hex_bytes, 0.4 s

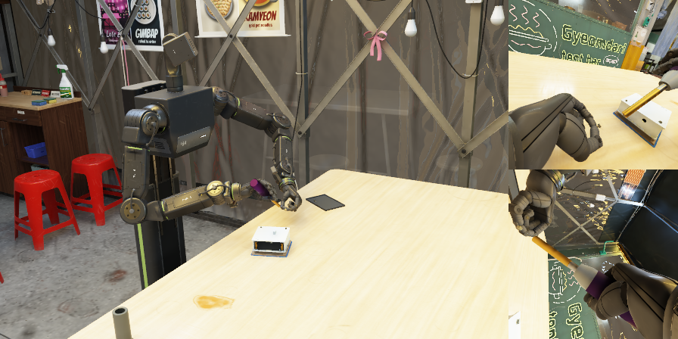R 38 674 1729, 77 41 -49, 62 -65 43, 0, tips 11 40 100, 17 40 104, 3 37 101, -10 38 102, -23 42 91. L 82 779 1862, -45 60 -67, -83 0 56, 0, tips 15 -34 90, 16 -45 91, 6 -37 55, -8 -36 48, -18 -34 44. Base. Camera 837, -1 31 95, 100 5 0

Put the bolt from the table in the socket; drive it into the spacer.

9008038568F07F5860FE78008008008008008008008008008008008007F08018008088067EC800800800FFF800800800800800800800800800800800800800800800800800800
